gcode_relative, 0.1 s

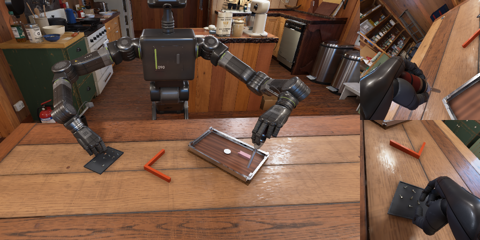R 467 -310 35, -17 15 -97, 65 76 0, 4, tips 18 33 106, 18 61 107, 7 43 74, -10 41 66, -22 39 60. L 619 316 192, 21 -24 -95, -59 74 -32, 26, tips 15 -25 124, 23 -66 125, 6 -66 125, -10 -44 56, -22 -42 51. Base. Camera 1194 1 658, -84 5 -54, 5 100 0

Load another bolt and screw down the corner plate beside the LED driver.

T1 G91 G1 X-2.9 Y1.9 Z-6.1 A0.0 B0.0 C-2.0 S3.5
T2 G91 G1 X0.0 Y0.0 Z0.0 A0.0 B0.0 C0.0 S11.1
